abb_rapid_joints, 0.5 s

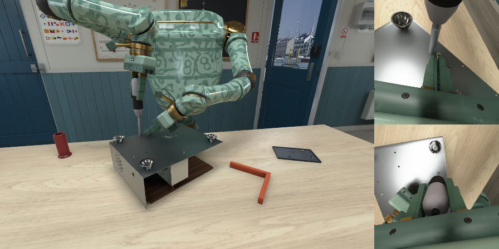R joints 112 42 -111 122 -123 103 -81, 400 -205 257, 6 -19 -98, -80 -60 7, 31. L joints 54 -1 -68 67 110 -73 133, 394 -177 122, -31 -73 -61, -92 40 -1, 2. Torso joints 352. Base. Camera 981 -120 364, -93 13 -35, 14 99 -1
T_ROB_R: MoveAbsJ [112.2,41.7,-111.0,122.1,-123.1,103.2,-80.7], vmax, fine, tool0;
T_ROB_R: g_MoveTo 31.3;
T_ROB_L: MoveAbsJ [54.0,-0.5,-68.0,67.1,110.2,-73.4,133.3], vmax, fine, tool0;
T_ROB_L: g_MoveTo 1.6;
Set_torso [352.3];
Set_base [0.0,0.0,0.0];

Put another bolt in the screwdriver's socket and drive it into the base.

T_ROB_R: MoveAbsJ [112.0,38.9,-111.5,117.8,-121.1,104.3,-83.8], vmax, fine, tool0;
T_ROB_R: g_MoveTo 21.3;
T_ROB_L: MoveAbsJ [53.4,-1.4,-68.7,64.7,109.6,-73.6,132.3], vmax, fine, tool0;
T_ROB_L: g_MoveTo 0.0;
Set_torso [351.2];
